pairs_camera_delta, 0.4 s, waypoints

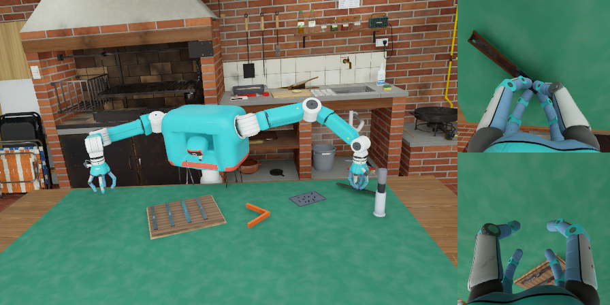R -584 166 1631, 8 94 34, 96 -17 23, 60, tips 0 -37 123, 37 0 123, 0 37 123, -37 0 123. L 622 163 1676, 7 94 33, -68 29 -67, 4, tips 0 7 123, 13 0 123, 0 -10 122, -15 0 123. Base. Camera 1543, -7 -94 -33

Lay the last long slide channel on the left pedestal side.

R: position x=+0 y=+0 z=+0 grip=+1 thumb thumb_x=+0 thumb_y=+0 thumb_z=+0 index index_x=+0 index_y=+0 index_z=+0 middle middle_x=+0 middle_y=+0 middle_z=+0 ring ring_x=+0 ring_y=+0 ring_z=+0 | L: position x=-42 y=-24 z=-25 rotation rx=+0.1 ry=+1.8 rz=+0.5 grip=-4 thumb thumb_x=+0 thumb_y=-4 thumb_z=-2 index index_x=-7 index_y=-2 index_z=-3 middle middle_x=+1 middle_y=+9 middle_z=-4 ring ring_x=+5 ring_y=-2 ring_z=-2 | base forward=+0 left=+0 turn_left=+0.0
